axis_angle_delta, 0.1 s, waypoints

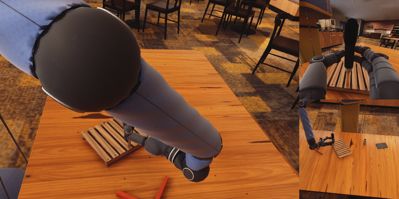R 576 -429 178, -26 96 0, 96 26 0, 23, tips 0 -22 177, 15 23 178, -15 23 178. Base. Camera 275 -962 708, 46 67 -58, 86 -50 10

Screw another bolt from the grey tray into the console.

position: 0.0 0.0 -0.5; rotation: -0.17 0.53 0.83 0.2; gripper: 0.8; thumb: 0.0 2.2 -0.9; index: 0.0 -1.9 -0.7; middle: 0.0 -1.8 -0.6
base: 0.0 0.0 0.0
